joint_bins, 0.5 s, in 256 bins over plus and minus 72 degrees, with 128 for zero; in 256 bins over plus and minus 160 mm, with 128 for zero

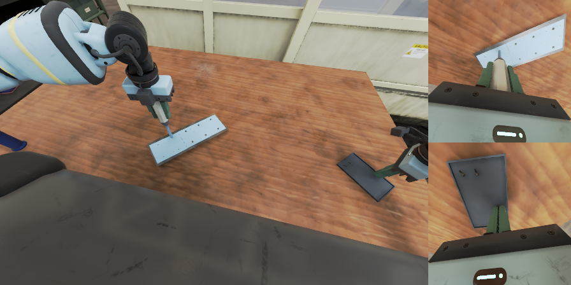R joints 97 74 -77 94 -97 81 -30, 480 -490 787, 0 0 -100, 76 -65 0, 2. L joints 124 54 -89 115 -87 92 71, 468 249 906, 0 0 -100, 17 -99 0, 30. Torso joints 358. Base. Camera 198 15 1244, 51 12 -85, 22 -97 0

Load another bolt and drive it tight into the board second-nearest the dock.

128 128 128 128 128 128 128 0 127 128 128 127 127 127 128 34 128 128 128 128
